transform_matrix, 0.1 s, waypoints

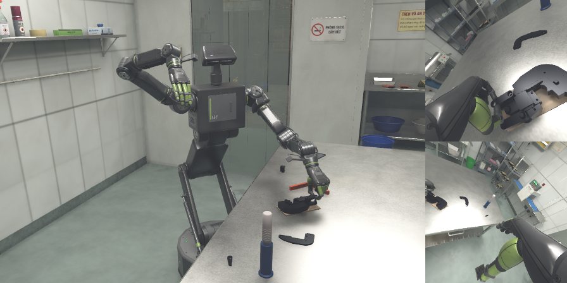R 386 -305 472, 0 0 -100, 100 0 0, 96, tips 15 -12 123, 21 106 124, 4 106 125, -13 107 122, -28 104 102. L 666 183 39, 3 -2 -100, -100 5 -3, 4, tips 18 -33 107, 19 -59 108, 7 -45 63, -10 -43 56, -22 -41 51. Base. Camera 1797 -759 749, -88 36 -30, 39 92 -2
right matrix: 0.002 1.000 -0.001 0.386 1.000 -0.002 -0.002 -0.305 -0.002 -0.001 -1.000 0.472; gripper: 0.096; thumb: 0.015 -0.012 0.123; index: 0.021 0.106 0.124; middle: 0.004 0.106 0.125; ring: -0.013 0.107 0.122; little: -0.028 0.104 0.102
left matrix: -0.050 -0.998 0.033 0.666 -0.999 0.049 -0.020 0.183 0.019 -0.034 -0.999 0.039; gripper: 0.004; thumb: 0.018 -0.033 0.107; index: 0.019 -0.059 0.108; middle: 0.007 -0.045 0.063; ring: -0.010 -0.043 0.056; little: -0.022 -0.041 0.051
base: 0.000 0.000 0.000

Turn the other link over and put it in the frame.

right matrix: 0.002 1.000 -0.001 0.387 1.000 -0.002 -0.002 -0.305 -0.002 -0.001 -1.000 0.472
left matrix: -0.052 -0.998 0.044 0.666 -0.998 0.051 -0.028 0.183 0.026 -0.046 -0.999 0.040; gripper: 0.000; thumb: 0.018 -0.040 0.103; index: 0.020 -0.050 0.102; middle: 0.007 -0.044 0.063; little: -0.021 -0.041 0.052
base: 0.000 0.000 0.001
